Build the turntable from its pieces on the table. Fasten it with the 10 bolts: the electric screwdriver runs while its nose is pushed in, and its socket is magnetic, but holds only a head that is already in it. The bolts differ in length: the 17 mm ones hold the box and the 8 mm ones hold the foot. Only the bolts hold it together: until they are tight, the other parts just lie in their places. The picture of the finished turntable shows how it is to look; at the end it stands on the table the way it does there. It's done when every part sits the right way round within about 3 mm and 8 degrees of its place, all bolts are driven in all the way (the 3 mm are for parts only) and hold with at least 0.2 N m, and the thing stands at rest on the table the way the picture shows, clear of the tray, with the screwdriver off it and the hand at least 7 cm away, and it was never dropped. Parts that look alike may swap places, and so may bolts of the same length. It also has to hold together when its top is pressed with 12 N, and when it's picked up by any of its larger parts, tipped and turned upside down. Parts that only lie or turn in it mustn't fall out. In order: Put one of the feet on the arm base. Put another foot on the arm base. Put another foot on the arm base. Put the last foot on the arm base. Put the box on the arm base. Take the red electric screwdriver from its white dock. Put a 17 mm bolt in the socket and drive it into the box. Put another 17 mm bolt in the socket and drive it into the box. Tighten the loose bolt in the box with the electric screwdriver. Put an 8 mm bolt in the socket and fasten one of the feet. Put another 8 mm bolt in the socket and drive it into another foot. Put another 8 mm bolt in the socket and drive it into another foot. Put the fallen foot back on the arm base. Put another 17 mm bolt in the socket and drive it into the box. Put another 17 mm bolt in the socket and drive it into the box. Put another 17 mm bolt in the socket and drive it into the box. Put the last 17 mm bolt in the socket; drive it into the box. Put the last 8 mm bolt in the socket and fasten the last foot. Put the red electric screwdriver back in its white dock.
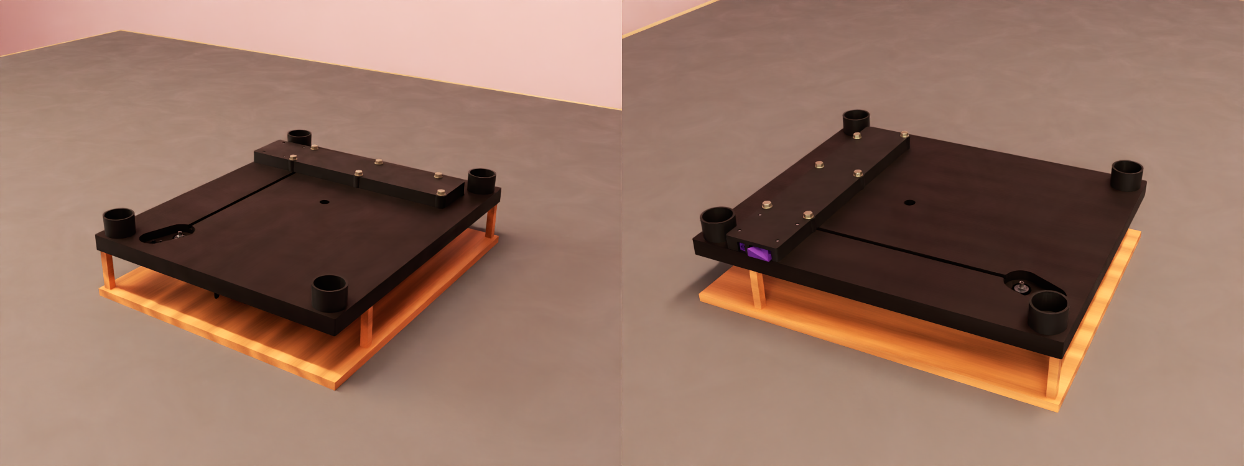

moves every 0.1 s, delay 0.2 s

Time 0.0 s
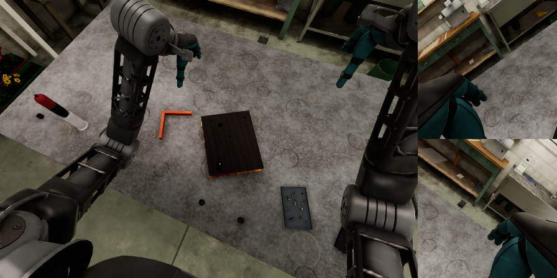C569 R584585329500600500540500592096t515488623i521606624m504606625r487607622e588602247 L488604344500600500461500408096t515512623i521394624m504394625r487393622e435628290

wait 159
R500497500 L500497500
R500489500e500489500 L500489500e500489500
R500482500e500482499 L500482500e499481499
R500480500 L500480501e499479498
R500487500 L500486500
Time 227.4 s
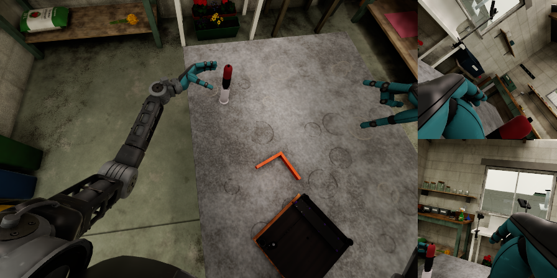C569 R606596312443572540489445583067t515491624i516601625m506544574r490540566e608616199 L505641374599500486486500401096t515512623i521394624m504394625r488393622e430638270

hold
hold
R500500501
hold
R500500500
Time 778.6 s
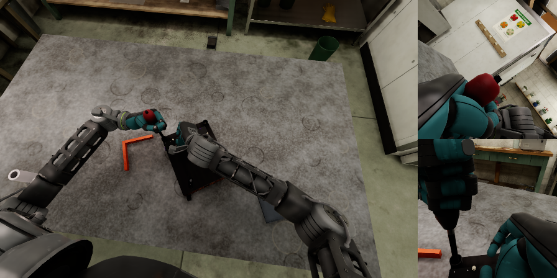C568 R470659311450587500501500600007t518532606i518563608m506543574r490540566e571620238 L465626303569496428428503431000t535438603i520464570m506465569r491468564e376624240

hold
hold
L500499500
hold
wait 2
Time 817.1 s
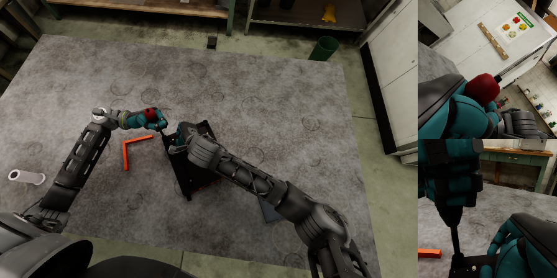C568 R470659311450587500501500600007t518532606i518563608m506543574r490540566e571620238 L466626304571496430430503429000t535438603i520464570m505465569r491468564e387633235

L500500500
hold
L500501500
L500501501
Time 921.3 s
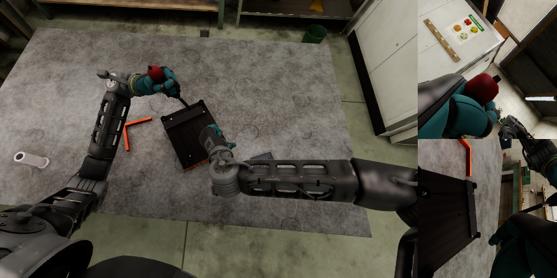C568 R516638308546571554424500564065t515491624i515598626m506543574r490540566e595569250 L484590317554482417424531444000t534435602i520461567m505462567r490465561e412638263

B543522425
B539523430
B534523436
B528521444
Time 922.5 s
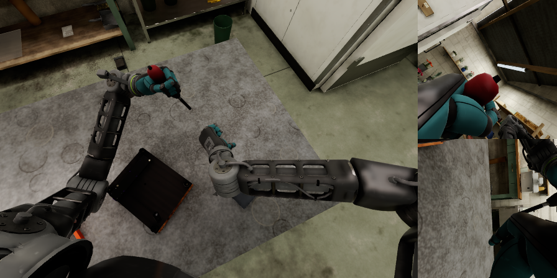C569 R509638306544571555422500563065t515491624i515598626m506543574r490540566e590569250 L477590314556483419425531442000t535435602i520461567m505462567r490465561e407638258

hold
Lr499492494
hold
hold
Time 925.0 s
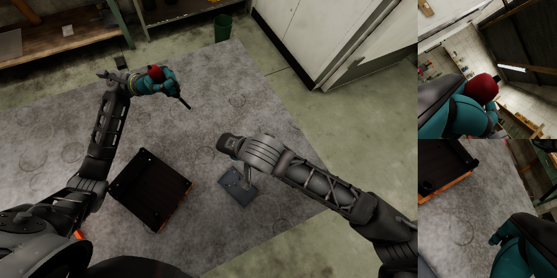C569 R523648291525596509417517553065t515491624i515598626m506543574r490540566e604603227 L479593313556483419425531442000t535436603i520462567m506462567r491465561e408641258

R523503486493494510500e506516468
R520502488495495509500e504511473
R516501490497497507500e504508478
R512501493498498505500
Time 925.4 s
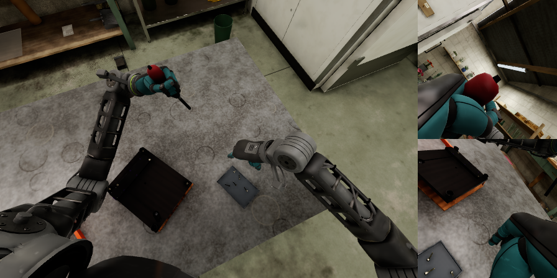C569 R530647285509600498410509543065t515491624i515598626m506543574r490540566e606609212 L477590314556483419425531442000t535436603i520462567m506462567r491465561e407638258

R507500496499498503500
R503500499
hold
hold
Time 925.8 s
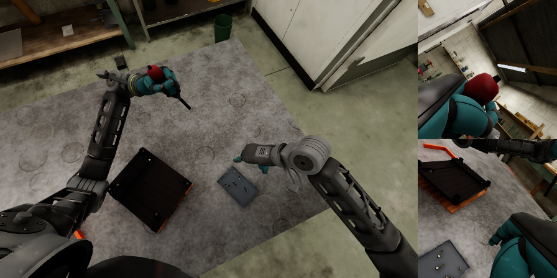C569 R536650281502600496408504540065t515491624i515598626m506543574r490540566e610614205 L479593313556482419425531442000t535436603i520462567m506462567r491465561e408641258

hold
hold
Lr499492495
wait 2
R500501500t500504501i500500499
R499506500t500507501i500499500
R499511500t500511502i500495501m500500497r500500497
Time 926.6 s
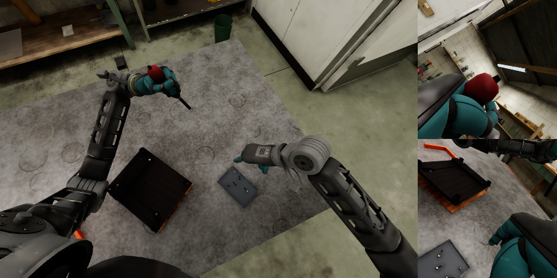C569 R535647282502600496408504540065t515491624i515598626m506543574r490540566e608611205 L477590314556483419425531442000t535436603i520461567m506462567r490465561e407638258

R499515500t500514502i500492501
R500517501t500507501i500498500m500500497r500500497 Lr499492494
R501519501t500507501i500498500m500500497r500500497
R501519500t499500500i500505499m500500497
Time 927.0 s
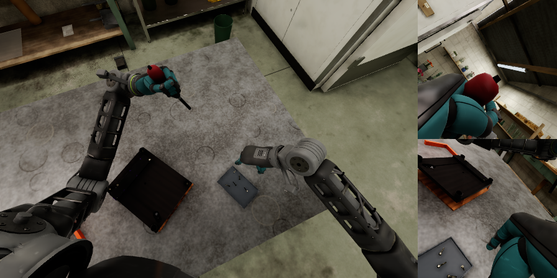C569 R534652282502600496408504539045t515505626i516586628m506544571r490540563e607612204 L477590314556483419425531442000t535436603i520461567m506462567r490465561e407638258

R500519500500501500500t500504500i500501500m500500497r500500497
R499521499t500498500i500507499m500500497r500501497
R499526498t500503500i499501500m500500497
R501530498t500503500i500499500m500500497r500501497
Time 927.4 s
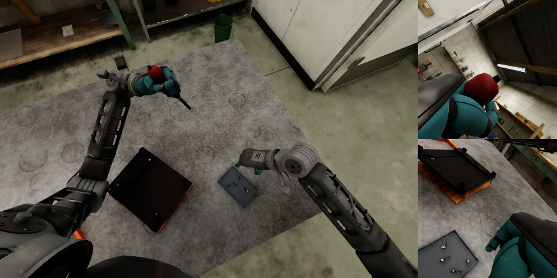C569 R534660282502600495409504540041t515508626i516584629m506544567r490541560e606614203 L477590314556483419425531442000t535436603i520461567m506462567r490465561e407638258

R502529499m500500497r500501498
R502523500m500501498
R501512500t500502500i500499500r500501499
R500503500500500500500 Lm500493491
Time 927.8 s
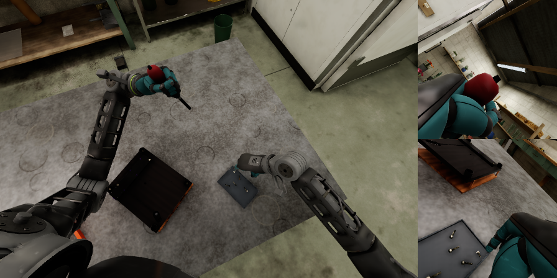C569 R537675281502600495409504540039t515511626i516584629m506544564r490542556e606620200 L479593313556483419425531442000t535436603i520461567m506462567r490465561e408641258

R501500501
hold
Ri500500499 Lr500492494
hold
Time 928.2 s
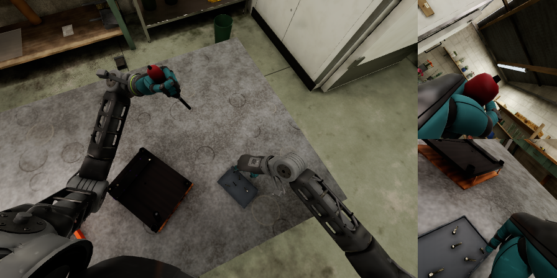C569 R535674281502600495408504540037t515512626i516583629m506545563r490543556e603618200 L477590314556483419425531442000t535436603i520461567m505462567r490465561e407638258

Ri500500499
Rt500485498i500514498m500499508r500498507
hold
Rm500500506r500499506
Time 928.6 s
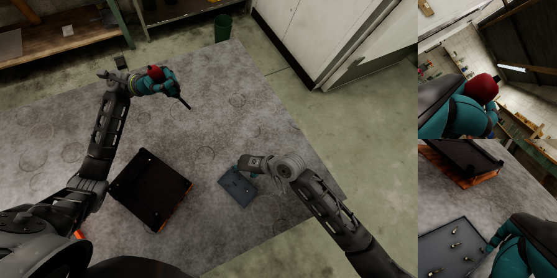C569 R535674281502600495408504540037t515512626i516583628m506544563r490543556e603618200 L477590314556483419425531442000t535436603i520461567m505462567r491465561e407638258

Rm500500505r500499505 Li501491491
Rt500504499i499495499
Rt500509495i499490493
Rt500512489i500490490 Lr499492494
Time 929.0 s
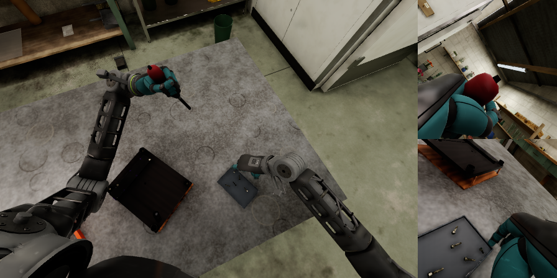C569 R535674281502600495408504540057t515498625i516596626m506543573r490540565e603618200 L477590314556483419425531442000t535436603i520461567m505462567r491465561e407638258

Rt500513483i501488483
Rt501511487i501490488
Rt501512492i501490493
Rt501510498i501491499 Li502492491
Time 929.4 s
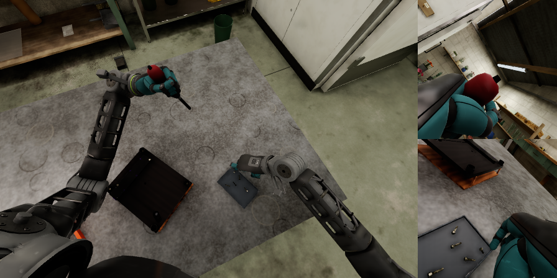C569 R535674281502600495408504540032t516514611i516579611m506543574r490540566e603618200 L477590314556483419425531442000t535436603i520461567m505462567r490465561e407638258

Rt501511499i501488500
Ri501492500
Ri501495500
Rt500504500i500497500
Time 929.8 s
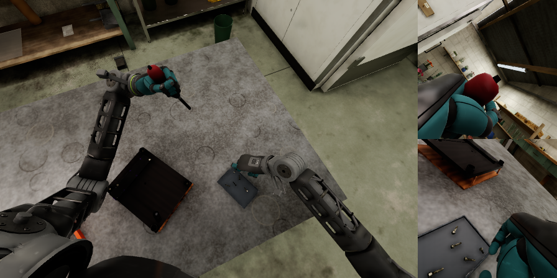C569 R535674281502600495408504540013t517527606i517566608m506543574r490540566e603618200 L477590314556483419425531442000t535436603i520461567m505462567r490465561e407638258

Rt500497499i501495498m500500499r500500499
Rt501504497i502489495m500500497r500500497
Rt501511494i503485492m500500497
Rt501512495i502489494m500500497r500500497
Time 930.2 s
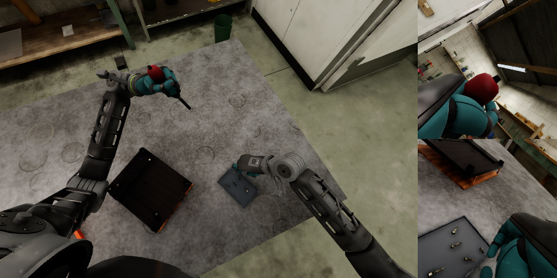C569 R535674281502600495408504540007t517530606i518560607m506543573r490540565e603618200 L477590314556483419425531442000t535436603i520461567m505462567r490465561e407638258

Rt499498502i498509505m500500502r500500503
Rm500500502r500500503
Rt499494504m500500502
Rm500500502
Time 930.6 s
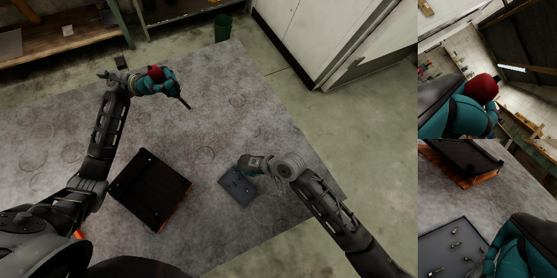C569 R535674281502600495408504540000t518536603i519555605m507543572r490540565e603618200 L477590314556483419425531442000t535436603i520461567m505462567r490465561e407638258

Rt500499501i500501500
hold
hold
Li501492491
hold
hold
hold
hold
hold
hold
hold
hold
hold
hold
Lm501493492
hold
hold
hold
hold
hold
hold
hold
hold
hold
hold
Lm500494491
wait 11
Lm500493492
hold
Li502492490
hold
hold
hold
R497503498
R494507495t501499500i500501500
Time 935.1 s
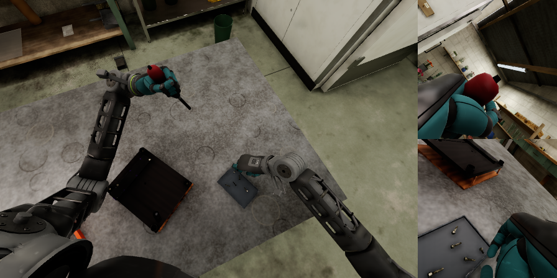C569 R535674281502600495408504540005t517532606i518562608m507543574r490540566e603618200 L477590314556483419425531442000t535436603i520461567m505462567r490465561e407638258

R493512492
R492515491t500499500 Li501492491
R494515493
R497511497
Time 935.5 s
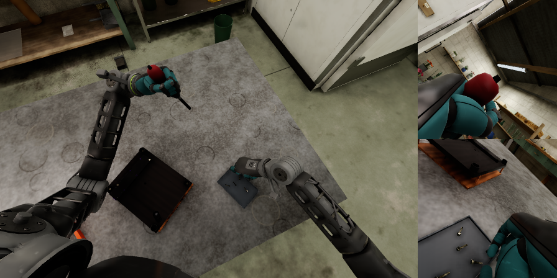C569 R533678279502600495408504540007t518532606i518562608m507543574r490540566e603619199 L477590314556483419425531442000t535436603i520461567m505462567r490465561e407638258

R499508500
R500506501
hold
R500502500
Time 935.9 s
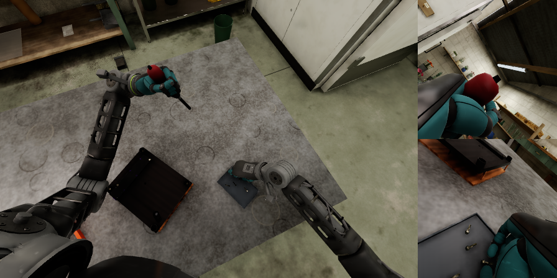C569 R531682277502600495408504540007t518531606i518562608m507543574r490540566e601621198 L477590314556483419425531442000t535436603i520461567m505462567r490465561e407638258

hold
Ri499501501
hold
Ri499502502
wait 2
Rt500501500i500501501
R501502500t500503499i500498500m500500499r500500499
Rt501506498i501496499m500500497r500500497
Rt501506497i501495498
Ri501496498m500500497r500500497
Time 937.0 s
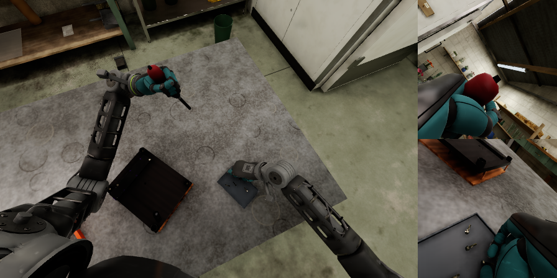C569 R531682277502600495408504540005t518532606i518561607m507543574r490540566e601621198 L477590314556483419425531442000t535436603i520461567m505462567r490465561e407638258

Rt500503499i500497499m500500497r500500497
Ri500498500m500500497
R499501501t500502500m500500497r500500497
Rt500502500i500498500m500500497r500501497
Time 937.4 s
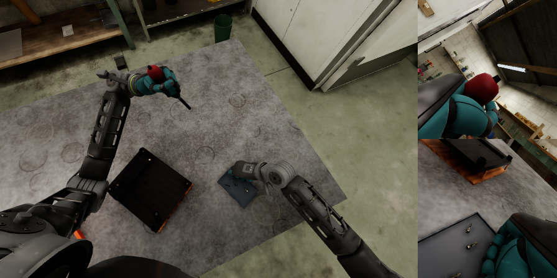C569 R533686277502600495409504540000t518539603i519556605m507543570r490540562e603624198 L479593313556482419425531442000t535436603i520461567m505462567r490465561e408641258

R498500502t500502500i500498501m500500497
R497500502500500501500t500503500m500500497r500501498
R495501503501500503500i500498500r500501498 Lm501494491
R494502503502500504500m500501498
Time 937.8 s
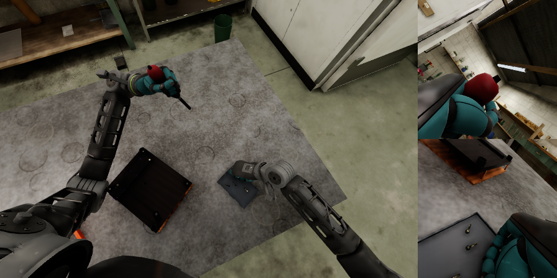C569 R531683278502600495408504540000t518540604i519554605m507543566r490541558e601622199 L477590314556482419425531442000t535436603i520461567m505462567r490465561e407638258

R494501502502500505500t500502499i500499500r500501499
R495501502502500505500t500501500
R497500501501500504500i500499500m500499501
R498500501t500498500i500501500r500499501
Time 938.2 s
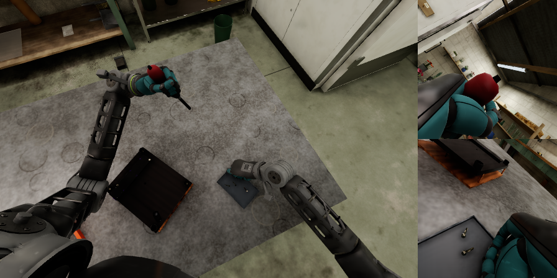C569 R529683279497600497408498540000t518540605i519554606m507544563r490542556e600622198 L477590314556483419425531442000t535436603i520461567m506462566r491465561e407638258

Rt500497500i500503499 Lr499492495
R499501500t500499500i500501500 Lm500493492
R500502500t500499500i500501500
R501503500t499499502i499502502m499500510r500499509
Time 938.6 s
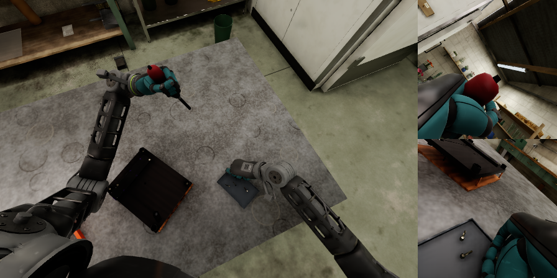C569 R529686279493600498409495540000t518539604i519555606m507543564r490542557e601626197 L479593313556482419425531442000t535436603i520461567m506462566r490465561e408641258

R500503500t500501501i500500501m499500509r500499508
R500504500t499503500i500497500m500501503r500500503
R500505500t500504499i501496499m500500497r500500497
Rr500500497 Lr499492494
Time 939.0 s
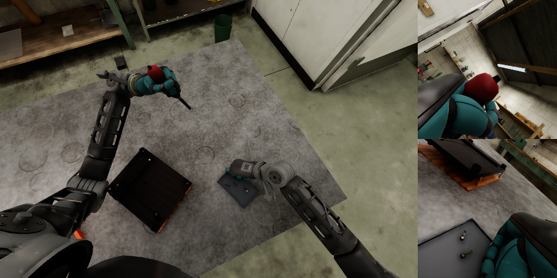C569 R528683279493600498409495540000t518539604i519556606m506543572r490540564e600623198 L477590314556483419425531442000t535436603i520461567m506462567r490465561e407638258

R501505499t500503499m500500497r500500497
Ri500497499m500500497r500500497
Rm500500497
R501504498m500500497r500501498
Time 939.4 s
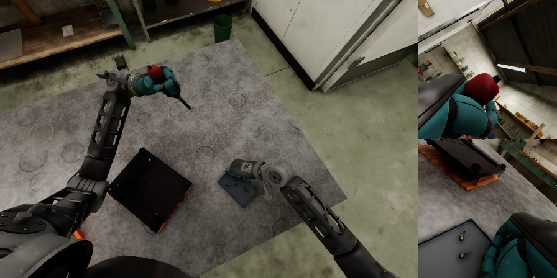C569 R528683280493600498409494540000t519541604i520555606m506543569r490540561e600623198 L477590314556483419425531442000t535436603i520461567m506462567r490465561e407638258

Rr500501498
R501503499m500501498
R501502499r500501499
Rm500501499 Lm500494491
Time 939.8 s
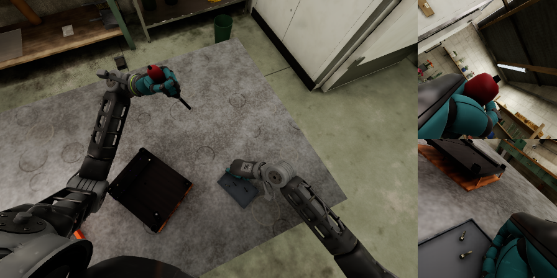C569 R527683279493600498409494540000t518541604i519555606m506543564r490541557e600623197 L477590314556483419425531442000t535436603i520461567m506462567r490465561e407638258

R501501499m500501499r500501499
hold
Rt500503499
hold
hold
